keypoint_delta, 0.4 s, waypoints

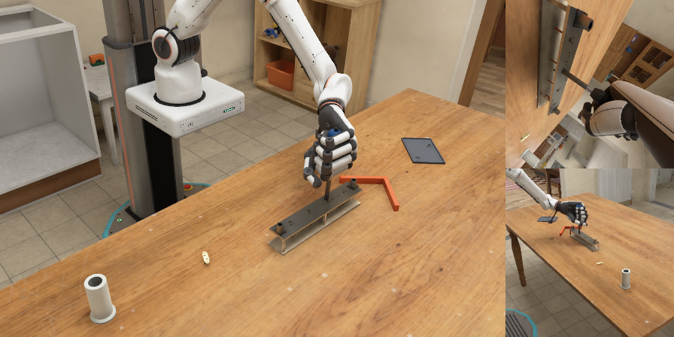R 120 556 830, -73 18 -66, 69 17 -71, 0, tips 49 92 146, 29 59 91, 8 55 93, -14 51 86, -31 49 81. Base. Camera 717, 1 55 84, 100 -1 0

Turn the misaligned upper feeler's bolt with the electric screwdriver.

R498501501507499492508499493t499501500i501507492m500509492r498511491l499507492 B500500500
